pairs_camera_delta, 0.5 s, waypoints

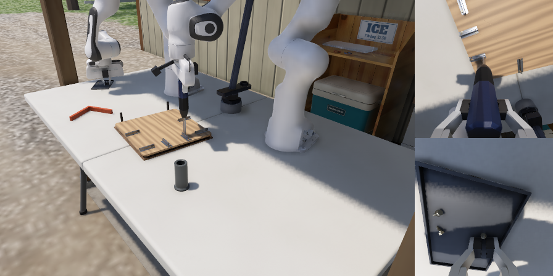R -576 -317 1763, 0 88 48, 95 -15 27, 5. L -86 -183 1099, 0 88 48, -30 -46 83, 33. Camera 587, 0 -88 -48

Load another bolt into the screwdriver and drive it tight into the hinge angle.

R: position x=+0 y=+1 z=+1 rotation rx=-0.1 ry=-0.1 rz=-0.2 grip=-5 | L: position x=+2 y=+6 z=+3 rotation rx=-0.1 ry=-0.1 rz=+0.1 grip=-33
